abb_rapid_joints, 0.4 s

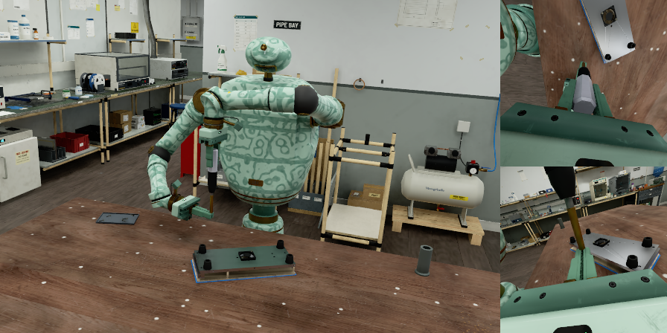R joints 10 42 -36 99 146 -56 92, 372 -99 884, 16 98 -9, 99 -16 1, 2. L joints 112 -3 -96 92 136 -100 26, 373 -92 1077, 1 0 -100, 99 -15 0, 29. Torso joints 350. Base. Camera 1757 454 1515, -92 -27 -29, -30 95 5
T_ROB_R: MoveAbsJ [9.8,42.2,-35.7,98.9,146.3,-56.2,91.6], vmax, fine, tool0;
T_ROB_R: g_MoveTo 2.3;
T_ROB_L: MoveAbsJ [112.1,-3.1,-95.8,91.7,136.4,-100.3,25.5], vmax, fine, tool0;
T_ROB_L: g_MoveTo 29.2;
Set_torso [350.4];
Set_base [0.0,0.0,0.0];

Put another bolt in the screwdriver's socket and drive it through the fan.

T_ROB_R: MoveAbsJ [9.8,42.1,-35.5,98.9,146.8,-56.5,91.5], vmax, fine, tool0;
T_ROB_R: g_MoveTo 0.0;
T_ROB_L: MoveAbsJ [111.8,-3.1,-95.9,91.9,136.0,-100.1,25.5], vmax, fine, tool0;
T_ROB_L: g_MoveTo 19.2;
Set_base [0.0,0.3,0.0];
